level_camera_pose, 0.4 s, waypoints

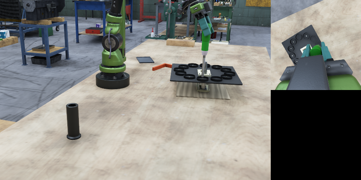R 310 205 1335, 40 89 -20, -46 1 -89, 37. Camera 504, 0 33 94, 100 -1 0
R578551584540589480454501411037

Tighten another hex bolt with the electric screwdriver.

R578552584540589480454501411026
